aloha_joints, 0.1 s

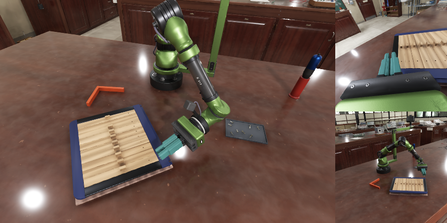R joints -13 55 34 103 -144 110 -70, 490 135 79, 74 -61 -30, -64 -77 0, 6. Camera 785 231 508, -72 -20 -66, -29 96 2
[-0.230, 0.955, 0.588, 1.794, -2.506, 1.923, -1.213, 0.06]

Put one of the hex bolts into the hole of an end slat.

[-0.248, 0.959, 0.562, 1.793, -2.487, 1.900, -1.188, 0.00]
